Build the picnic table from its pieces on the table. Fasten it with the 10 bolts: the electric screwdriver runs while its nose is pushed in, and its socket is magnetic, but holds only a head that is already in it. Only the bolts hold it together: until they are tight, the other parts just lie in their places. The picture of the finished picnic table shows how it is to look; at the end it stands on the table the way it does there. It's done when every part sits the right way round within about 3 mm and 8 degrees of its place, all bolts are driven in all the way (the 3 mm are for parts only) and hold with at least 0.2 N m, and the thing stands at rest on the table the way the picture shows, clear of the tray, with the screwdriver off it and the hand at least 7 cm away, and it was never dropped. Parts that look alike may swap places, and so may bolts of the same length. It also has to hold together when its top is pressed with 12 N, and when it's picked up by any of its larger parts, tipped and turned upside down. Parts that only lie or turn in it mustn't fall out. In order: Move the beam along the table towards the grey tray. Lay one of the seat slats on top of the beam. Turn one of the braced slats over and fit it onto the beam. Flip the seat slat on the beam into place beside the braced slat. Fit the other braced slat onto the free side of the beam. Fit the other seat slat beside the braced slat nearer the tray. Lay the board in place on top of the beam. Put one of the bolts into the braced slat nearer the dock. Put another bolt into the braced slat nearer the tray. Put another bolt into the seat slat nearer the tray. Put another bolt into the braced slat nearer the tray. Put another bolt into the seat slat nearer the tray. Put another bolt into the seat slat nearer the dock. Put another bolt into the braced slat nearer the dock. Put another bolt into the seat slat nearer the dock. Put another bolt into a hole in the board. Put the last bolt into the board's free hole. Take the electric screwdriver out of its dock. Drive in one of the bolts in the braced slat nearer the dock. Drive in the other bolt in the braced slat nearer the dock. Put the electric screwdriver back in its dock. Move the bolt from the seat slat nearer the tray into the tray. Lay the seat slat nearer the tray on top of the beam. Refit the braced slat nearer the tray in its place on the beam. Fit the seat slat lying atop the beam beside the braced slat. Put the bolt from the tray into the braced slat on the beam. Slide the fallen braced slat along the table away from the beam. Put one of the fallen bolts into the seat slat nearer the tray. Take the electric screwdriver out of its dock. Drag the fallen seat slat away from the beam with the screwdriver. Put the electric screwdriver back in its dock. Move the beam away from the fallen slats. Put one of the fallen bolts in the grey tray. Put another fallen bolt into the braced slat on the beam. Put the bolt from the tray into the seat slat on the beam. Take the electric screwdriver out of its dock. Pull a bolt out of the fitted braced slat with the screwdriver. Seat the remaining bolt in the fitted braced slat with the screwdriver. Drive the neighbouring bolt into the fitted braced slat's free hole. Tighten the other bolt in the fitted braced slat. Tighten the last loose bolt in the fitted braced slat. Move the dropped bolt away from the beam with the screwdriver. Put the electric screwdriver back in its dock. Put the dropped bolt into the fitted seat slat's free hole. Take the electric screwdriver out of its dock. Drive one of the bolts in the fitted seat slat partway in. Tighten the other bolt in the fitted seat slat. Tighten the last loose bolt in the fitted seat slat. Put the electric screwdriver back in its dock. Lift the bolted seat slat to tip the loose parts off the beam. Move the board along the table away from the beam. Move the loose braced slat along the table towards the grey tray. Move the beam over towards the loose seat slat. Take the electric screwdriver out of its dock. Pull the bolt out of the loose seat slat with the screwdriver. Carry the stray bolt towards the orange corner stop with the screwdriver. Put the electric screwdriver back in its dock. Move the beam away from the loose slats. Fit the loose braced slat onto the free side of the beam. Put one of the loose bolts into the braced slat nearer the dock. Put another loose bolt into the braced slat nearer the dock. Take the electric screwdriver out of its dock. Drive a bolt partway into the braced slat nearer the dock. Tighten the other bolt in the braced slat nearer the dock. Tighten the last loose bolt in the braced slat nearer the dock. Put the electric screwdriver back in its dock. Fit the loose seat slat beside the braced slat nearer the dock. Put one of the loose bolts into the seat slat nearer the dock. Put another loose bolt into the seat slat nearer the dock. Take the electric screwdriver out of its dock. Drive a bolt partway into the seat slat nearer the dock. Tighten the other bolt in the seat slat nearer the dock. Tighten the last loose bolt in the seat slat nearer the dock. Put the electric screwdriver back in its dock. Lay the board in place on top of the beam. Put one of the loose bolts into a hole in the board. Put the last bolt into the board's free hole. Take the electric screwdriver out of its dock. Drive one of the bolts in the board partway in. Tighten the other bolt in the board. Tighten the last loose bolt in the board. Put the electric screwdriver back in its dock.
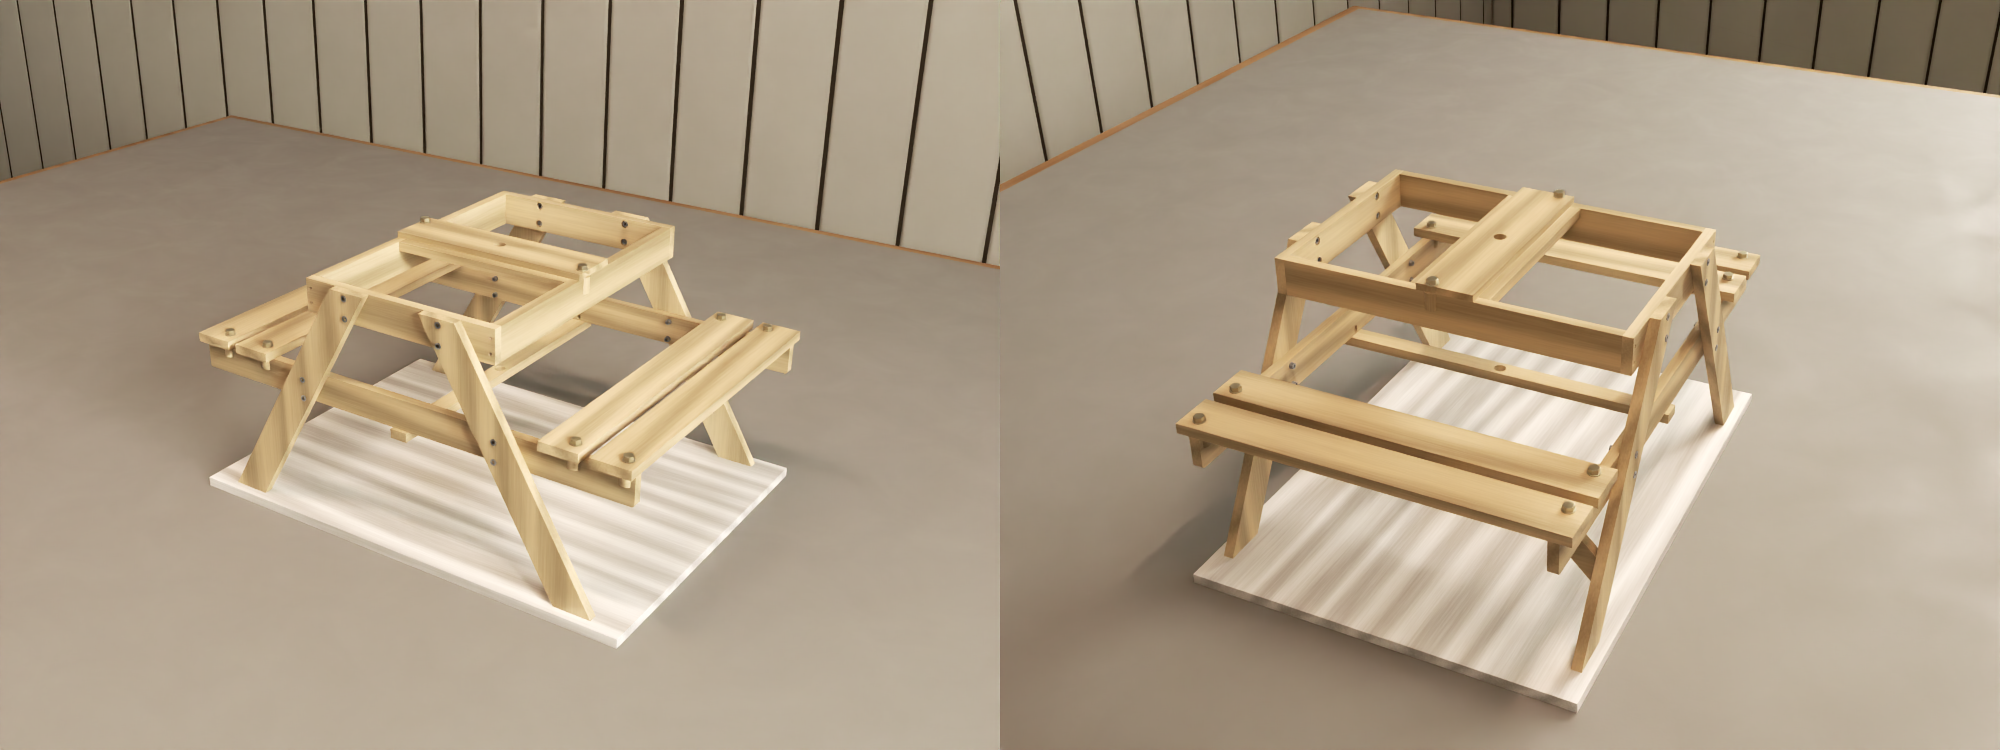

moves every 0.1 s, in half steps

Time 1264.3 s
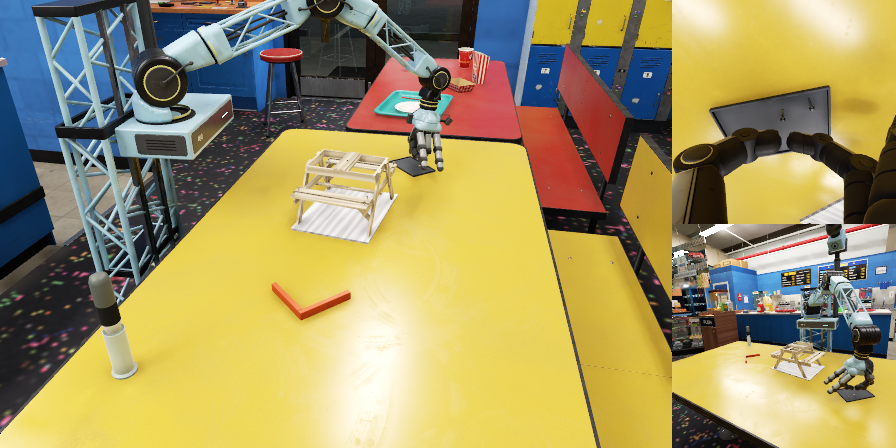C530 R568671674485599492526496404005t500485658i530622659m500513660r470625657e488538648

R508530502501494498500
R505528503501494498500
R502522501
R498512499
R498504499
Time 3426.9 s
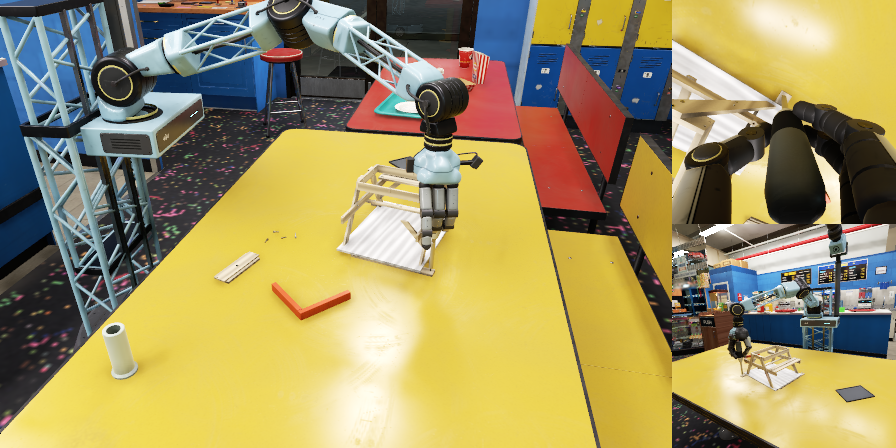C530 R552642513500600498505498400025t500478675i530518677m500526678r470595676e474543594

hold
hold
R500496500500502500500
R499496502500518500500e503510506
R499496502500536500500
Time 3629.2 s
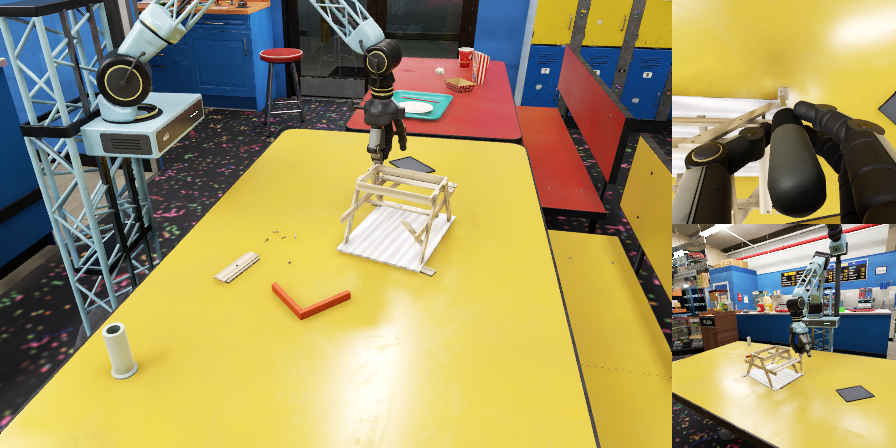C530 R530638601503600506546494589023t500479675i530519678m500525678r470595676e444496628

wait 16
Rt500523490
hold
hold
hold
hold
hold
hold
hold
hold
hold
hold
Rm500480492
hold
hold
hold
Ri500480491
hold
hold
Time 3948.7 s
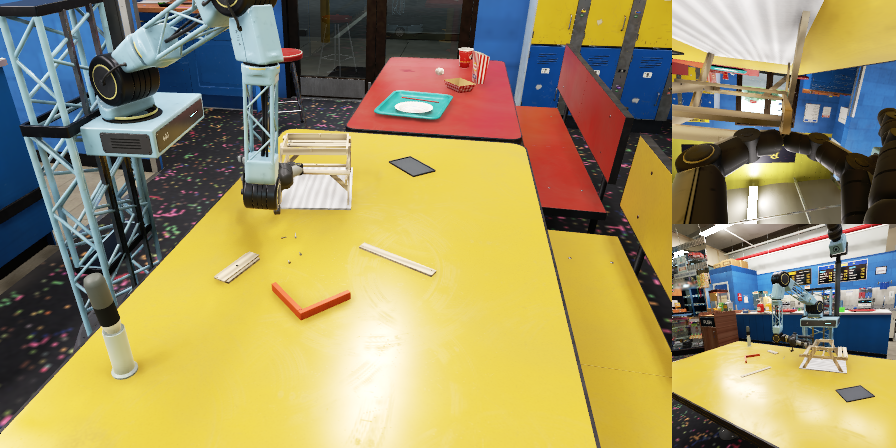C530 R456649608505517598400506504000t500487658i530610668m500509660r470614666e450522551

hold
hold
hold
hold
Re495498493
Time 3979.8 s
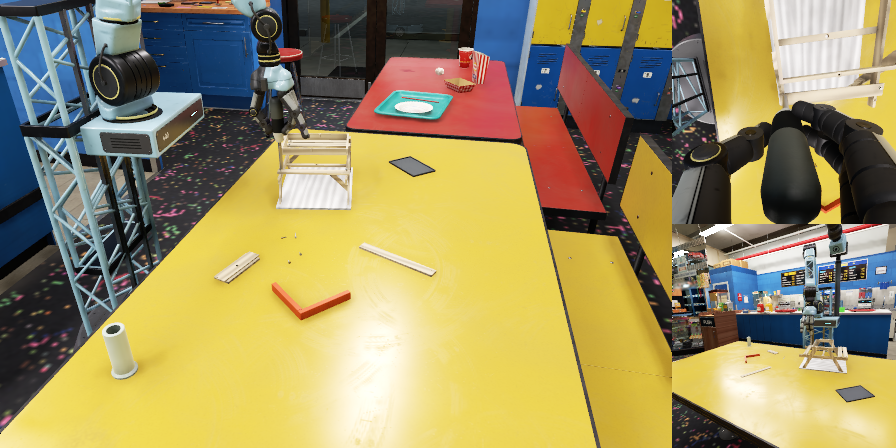C530 R455618608503600499597497478025t500478675i530517678m500526678r470595677e381459601

R498496495
R498496495
R500498496
hold
R501498498
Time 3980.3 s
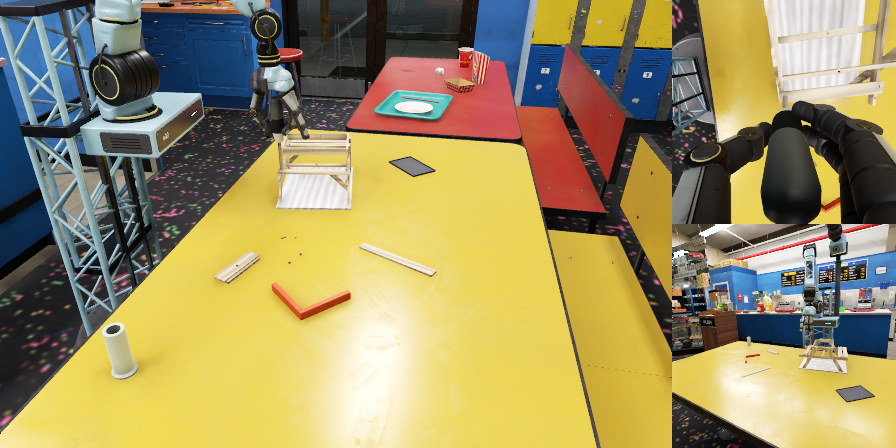C530 R455618607503600499597497478025t500478675i530517678m500526678r470595677e381459600

R500496500
R499494502
R499488502
R499484502
R499486493
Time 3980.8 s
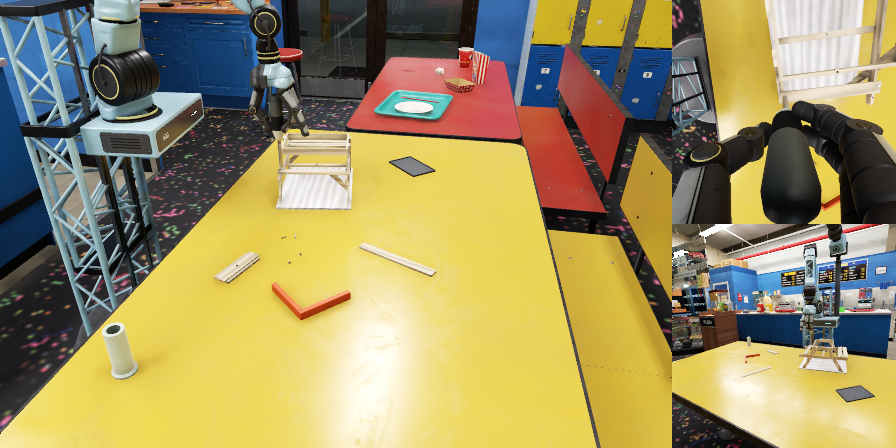C530 R455616607503600499597497478025t500478675i530517678m500526678r470595677e379458601

R500494484
R499498486
hold
hold
hold
hold
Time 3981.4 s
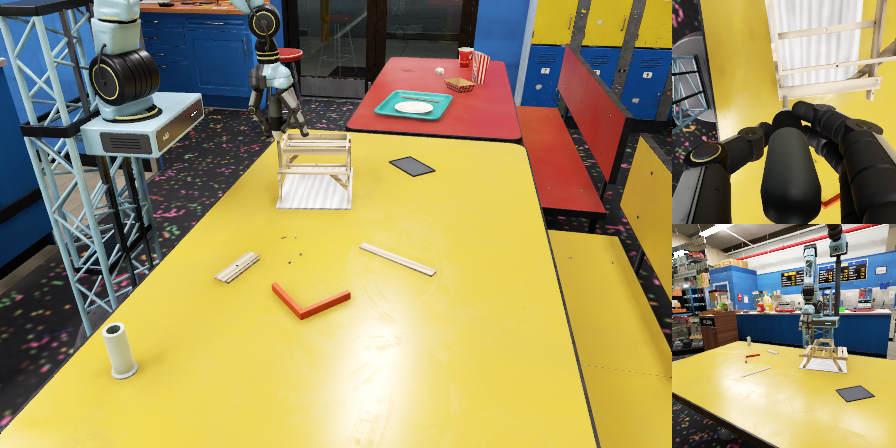C530 R455616605503600499597497478025t500478675i530517678m500526678r470595677e378458601

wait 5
Rm500478492
R500498496502500501500
R500496487503500504500
R500496487
R499498493
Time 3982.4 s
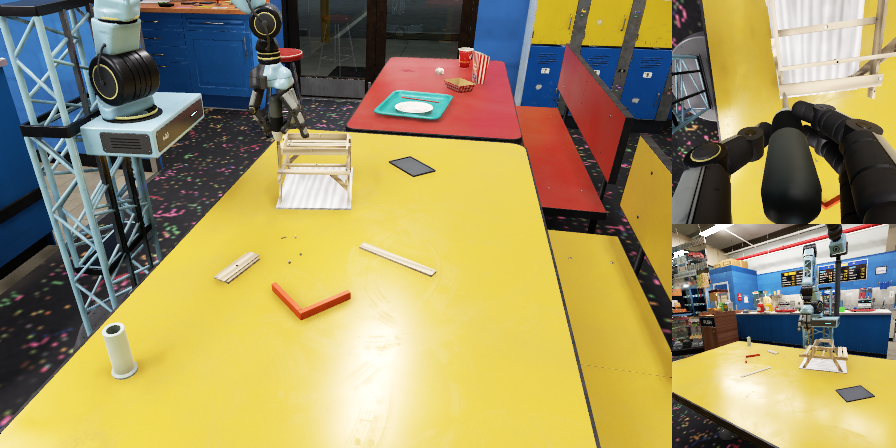C530 R455616603502600500598499478025t500478675i530517678m500526678r470595677e379459600

hold
hold
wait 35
R502496501
R506492501
R516488500
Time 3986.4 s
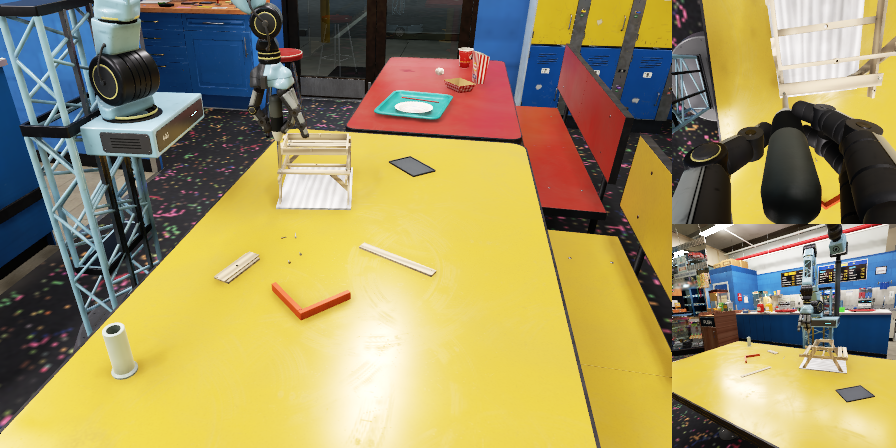C530 R455616603501600500598499478025t500478675i530517678m500526678r470595677e379459600

R535486498
R553488499
R573492498
R587494499
R592494497
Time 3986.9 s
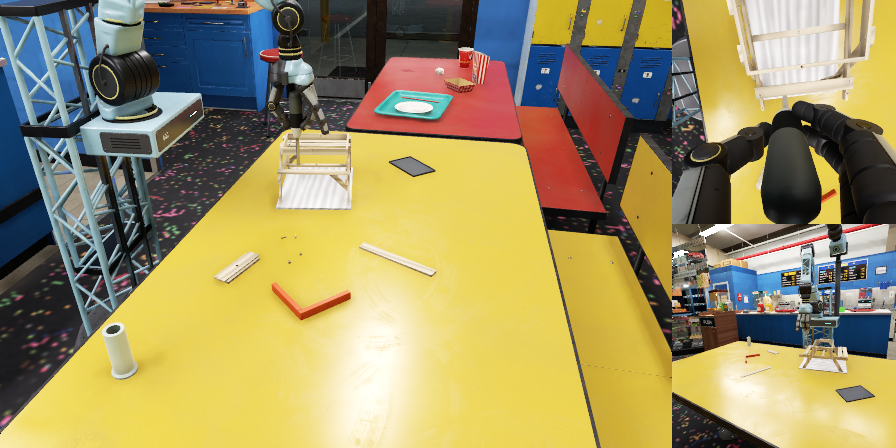C530 R471613603501600500597499478025t500478675i530517678m500526678r470595677e390461596

R593492495
R590494496e564528473
R589498495
R582500494
R572502498
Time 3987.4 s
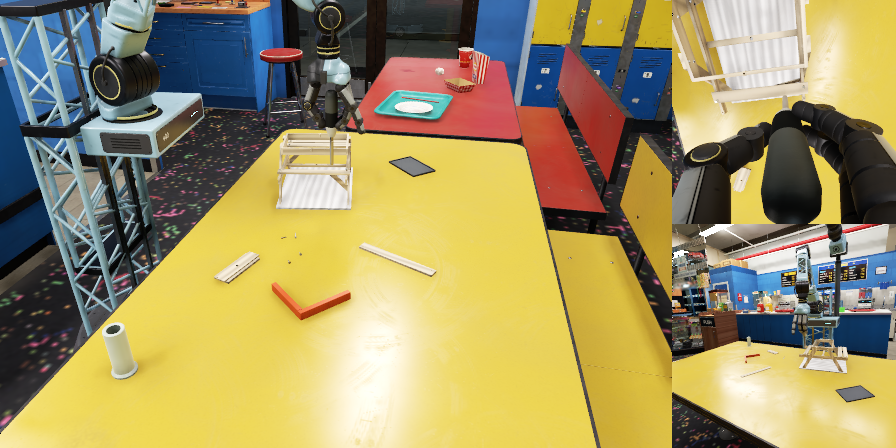C530 R496613602501600500597499478025t500478675i530517678m500526678r470595677e407469589

R552508501
R534512500
R516510500
R504506500
hold
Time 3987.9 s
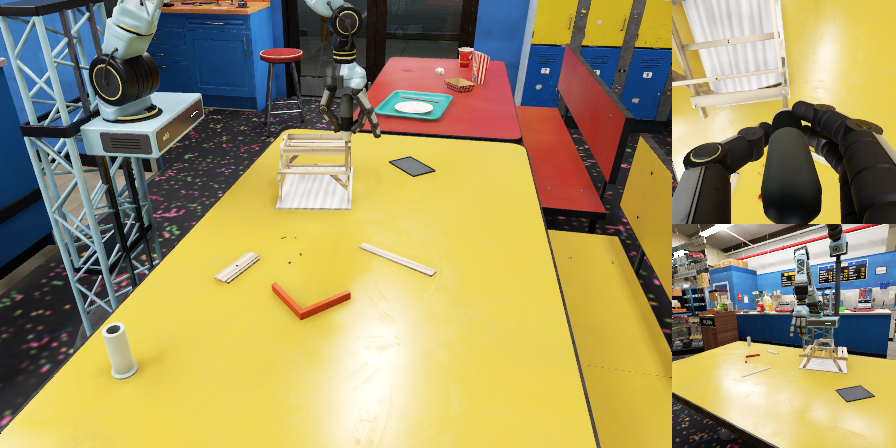C530 R504615602501600500598499478025t500478675i530517678m500526678r470595677e415473588

R497500501t500524490
hold
hold
R500496500
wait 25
Ri500482493
hold
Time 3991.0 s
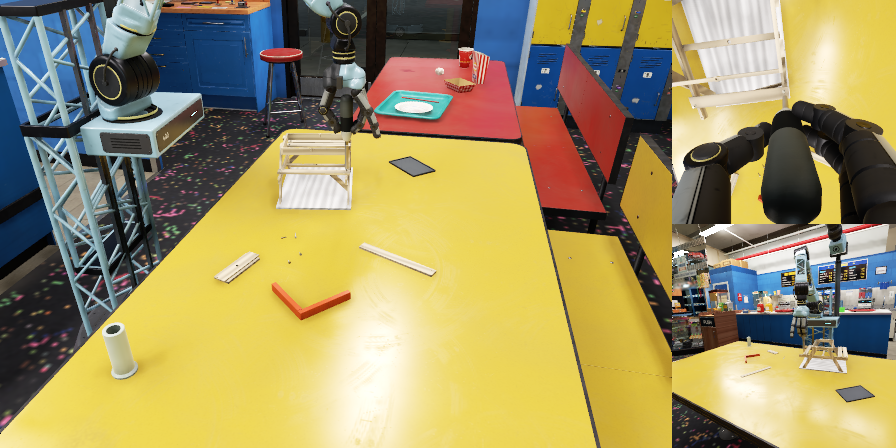C530 R504616602501600500598499478025t500478675i530517678m500526678r470595677e415473588

hold
hold
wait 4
R500502500
R500506500
R500510500
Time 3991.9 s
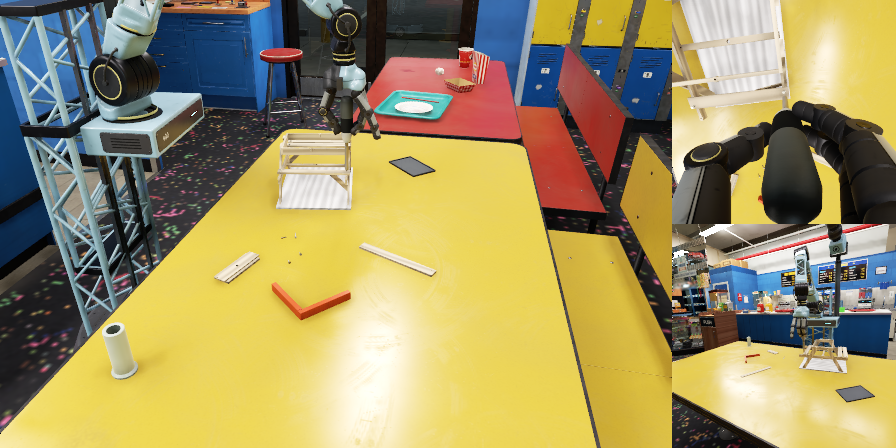C530 R504617602501600500597499478025t500478675i530517678m500526678r470595677e415473588

R499510502
hold
R500500504
R500498504
R500498504
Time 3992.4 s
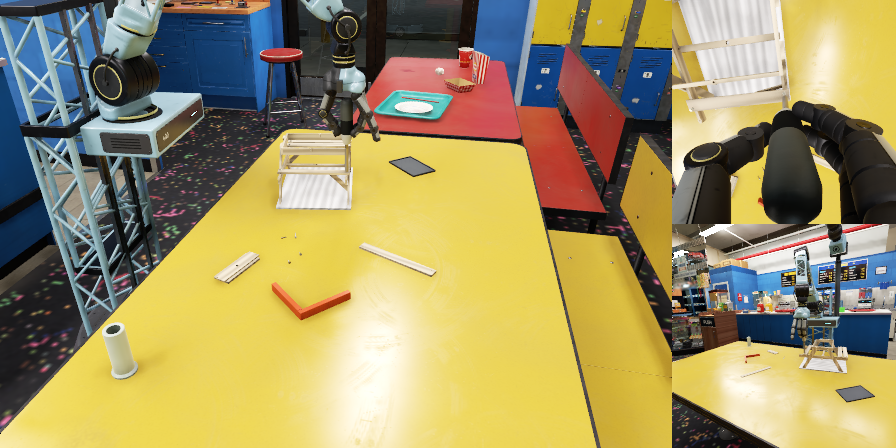C530 R504618603501600500597499478025t500478675i530517678m500526678r470595677e416474588

R500498504
R499496506
hold
hold
R501496498
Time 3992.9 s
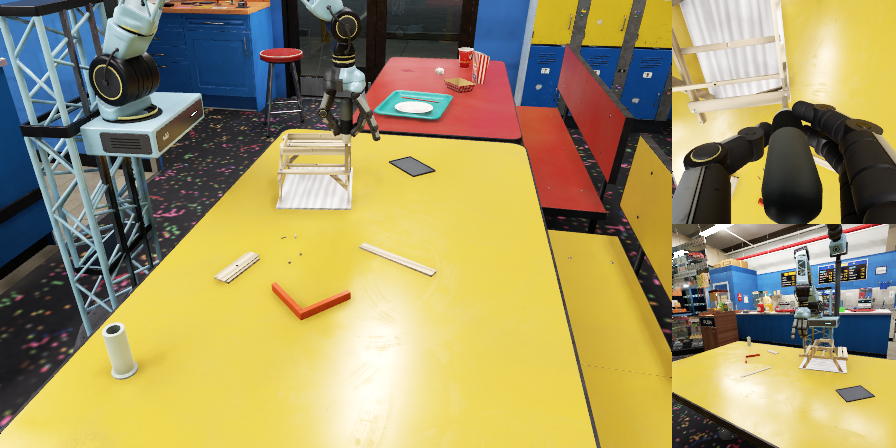C530 R504618604501600500598499478025t500478675i530517678m500526678r470595677e416474589

R500494496
R499490497
R498484499
R501486507
R500492516
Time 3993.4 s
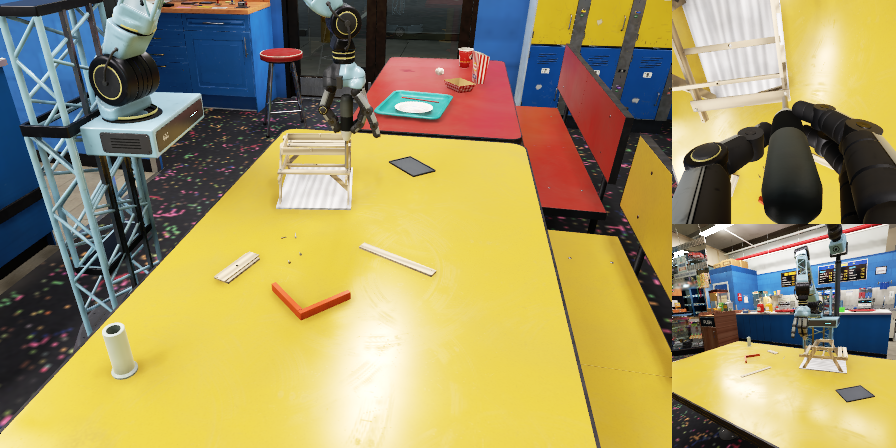C530 R504616604502600500598498478025t500478675i530517678m500526678r470595677e415473589

R500498516
Ri500481492
hold
hold
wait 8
R501496498
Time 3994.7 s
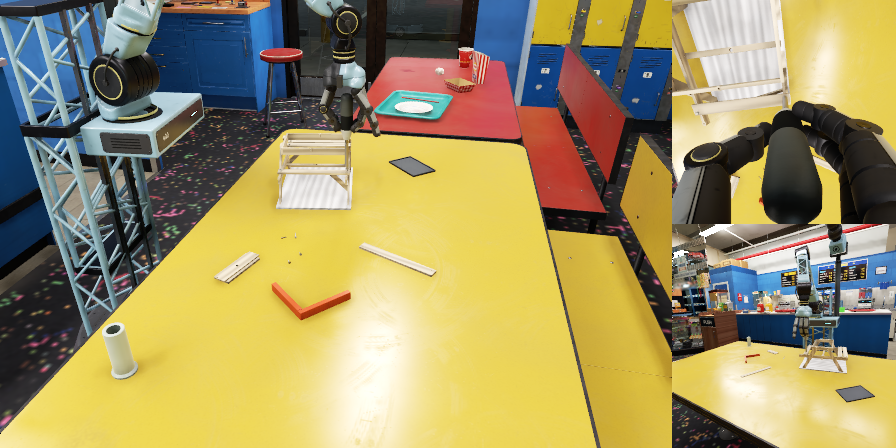C530 R504616606501600500598499478025t500478675i530517678m500526678r470595677e415473590

R507496499
R512496499
R514498499
R512498499
hold
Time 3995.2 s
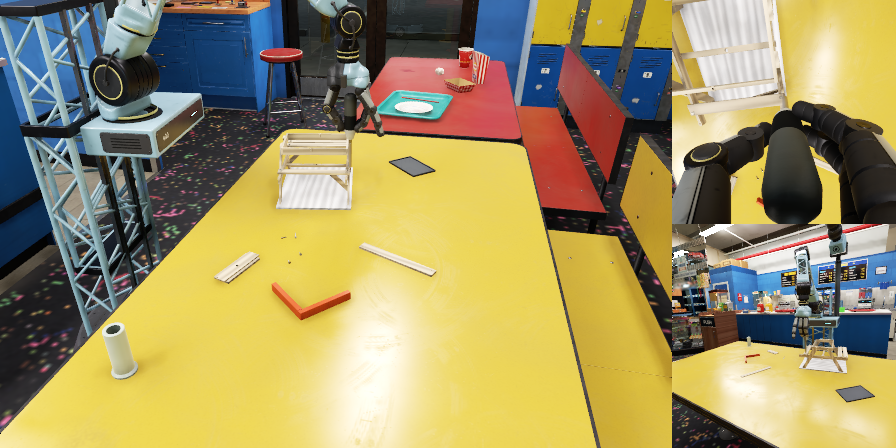C530 R507616605501600500598499478025t500478675i530517678m500526678r470595677e417474589

hold
hold
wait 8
R500500500
R500504500
R501508498
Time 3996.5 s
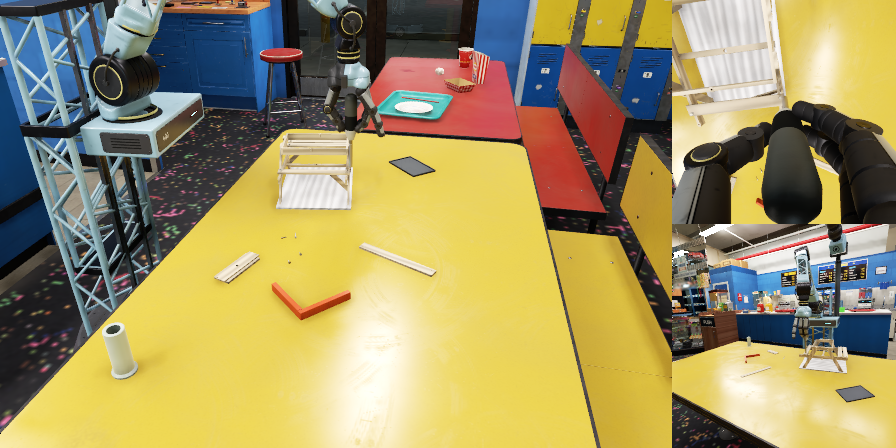C530 R507617605502600500598499478025t500478675i530517678m500526678r470595677e418474589

R501508498
R500504500
R497500501
R496498500
R496498500
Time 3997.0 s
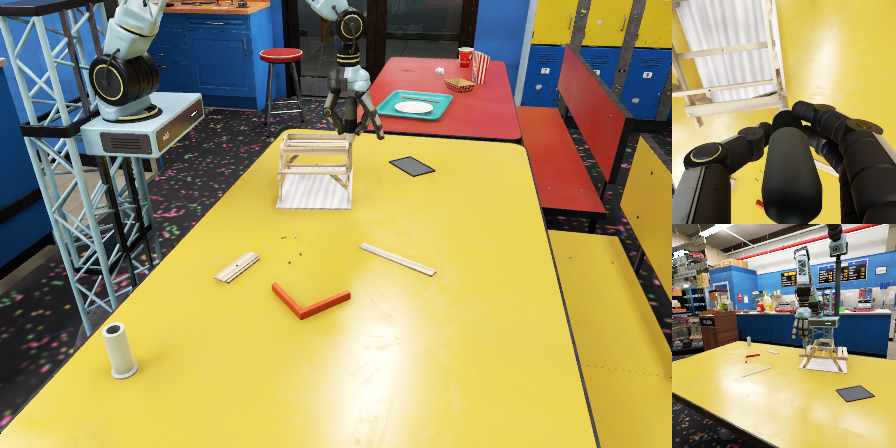C530 R507618605501600500598499478025t500478675i530517678m500526678r470595677e419475589

R496498500
R496498500
hold
R498496499t500524489
R500496500
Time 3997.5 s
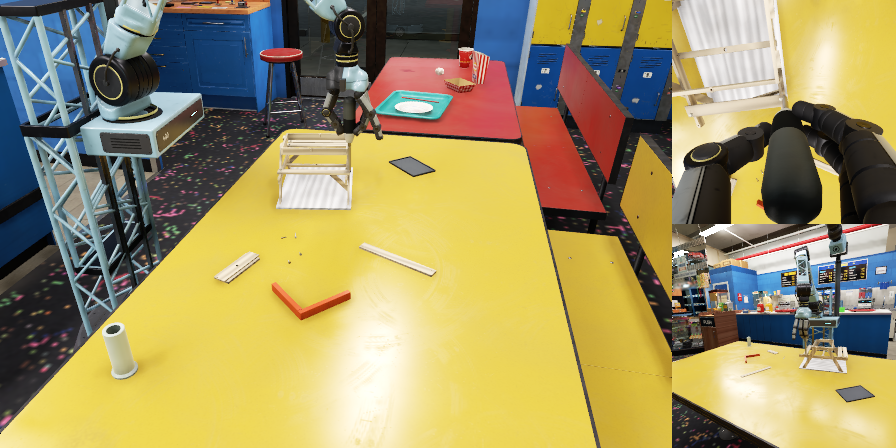C530 R506618605502600500598499478025t500478675i530517678m500526678r470595677e418475589

R502494501
R502490501
R501484498
R494484499
R484490500
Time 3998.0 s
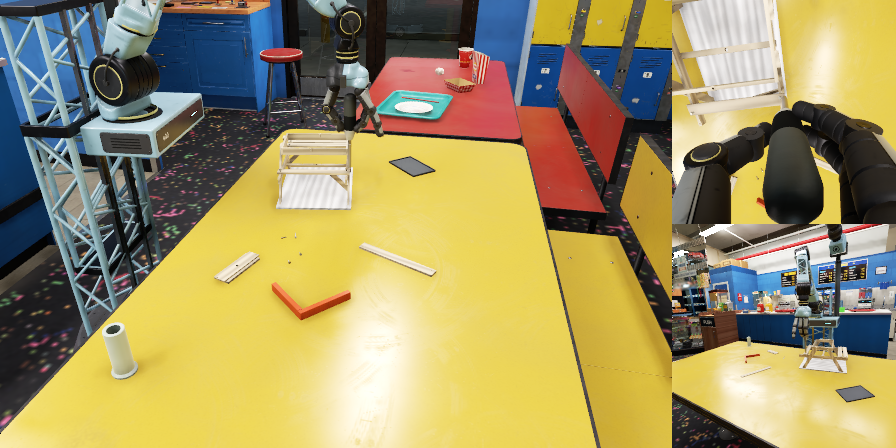C530 R506616605502600500598498478025t500478675i530517678m500526678r470595677e416474590

R483496502
hold
hold
hold
hold
hold
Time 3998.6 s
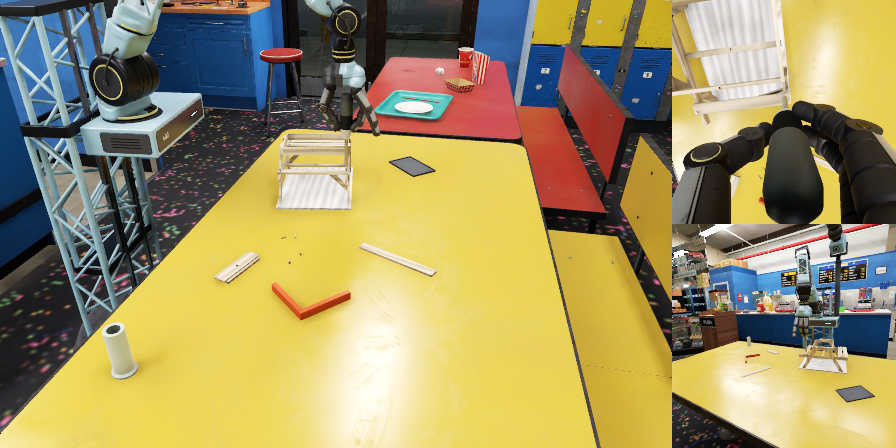C530 R504616605502600500598499478025t500478675i530517678m500526678r470595677e415473590

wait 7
R499496493
R498496487501500498500
R498498490
hold
hold
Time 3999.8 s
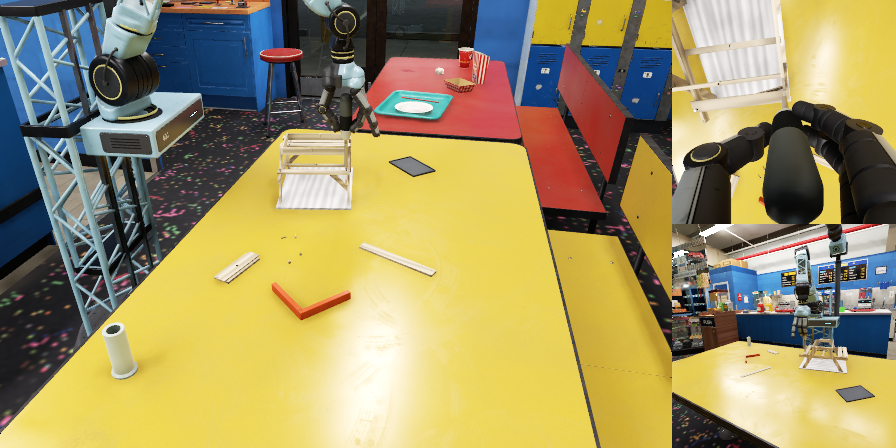C530 R504616604502600501597498478025t500478675i530517678m500526678r470595677e414473589

hold
hold
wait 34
R499498506
R499498511
R500498509
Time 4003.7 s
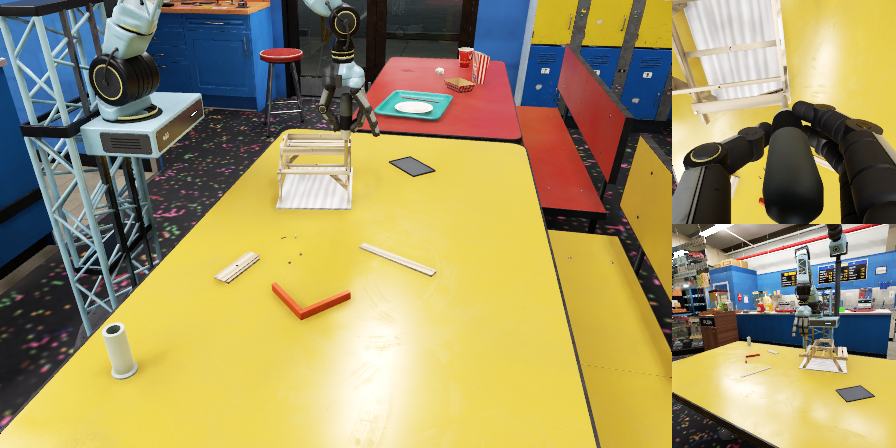C530 R504616605502600500597498478025t500478675i530517678m500526678r470595677e415473590

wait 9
Rt500523490
hold
R498498499
hold
hold
R499498502
hold
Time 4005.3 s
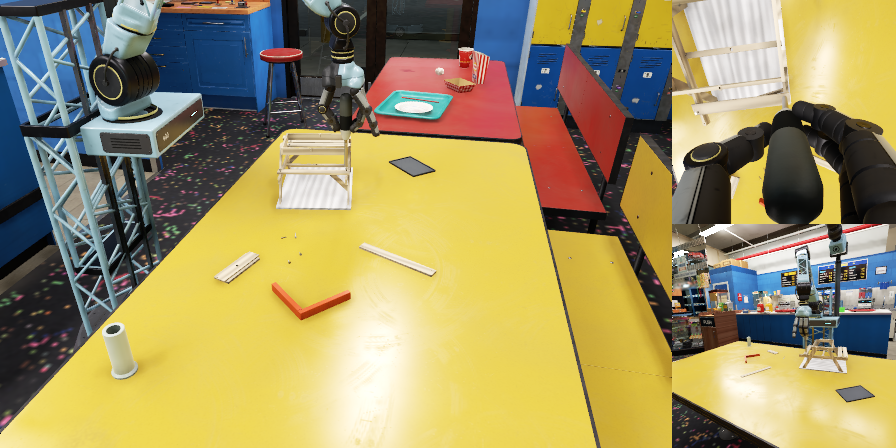C530 R504616605502600500597498478025t500478675i530517678m500526678r470595677e415473590

hold
hold
hold
hold
hold
hold
hold
hold
hold
hold
R501498498
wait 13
R499500502
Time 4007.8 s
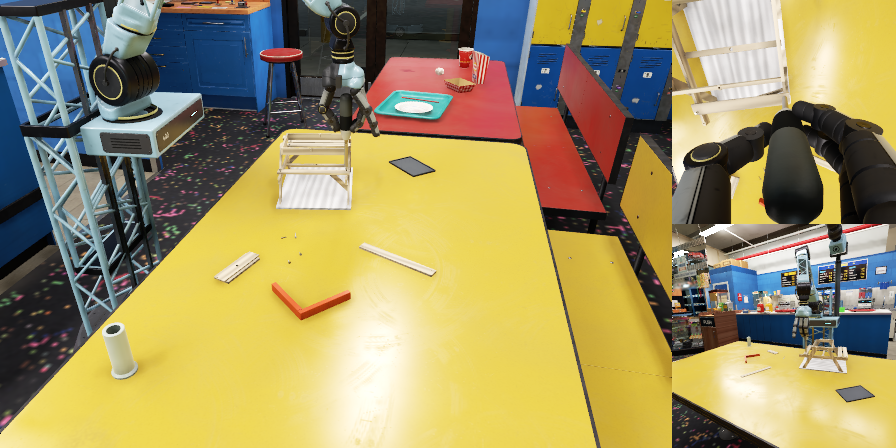C530 R504616605502600500597498478025t500478675i530517678m500526678r470595677e415473590

Re501502494
R500500500
R498500499
R498502499
R500500500500510500500
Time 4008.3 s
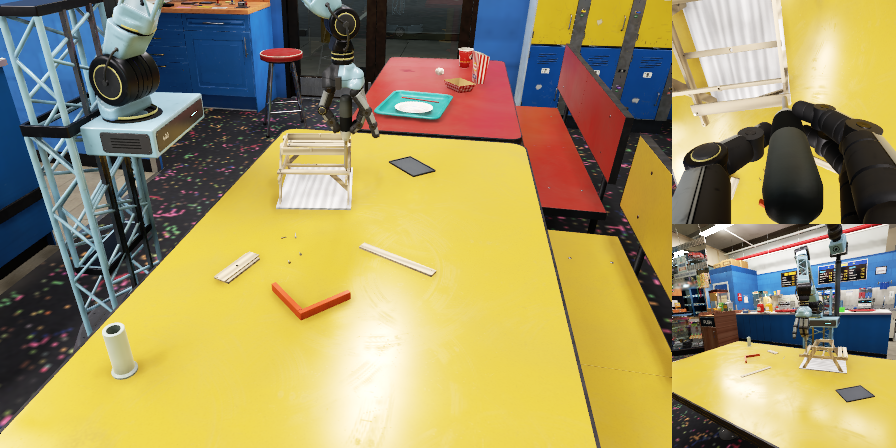C530 R504617606502600500597498477025t500478675i530517678m500526678r470595677e415473589

R498498499500524500500
R497498501500534500500
R495498504500536500500
R496498503500536500500
R496498503500536500500
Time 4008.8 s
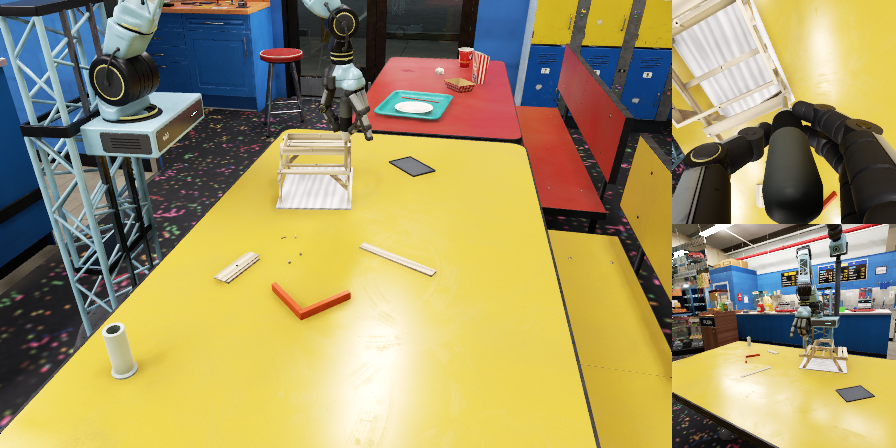C530 R503617606502600500587498451025t500478675i530517678m500526678r470595677e415472593

R496498503500536500500
R498498504500536500500
hold
R501498498500490500500
R502498496500470500500
